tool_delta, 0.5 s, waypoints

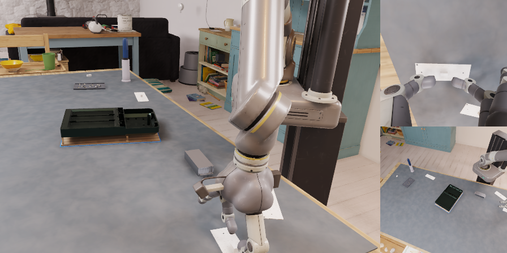R 114 463 562, -2 100 6, -30 -7 95, 32, tips 0 -29 158, 30 124 157, 0 27 160, -30 125 157. Base. Camera 490, 2 37 93, 100 -5 0

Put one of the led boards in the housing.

R504502523501499500501t500500499i500500500m500500500r500499500
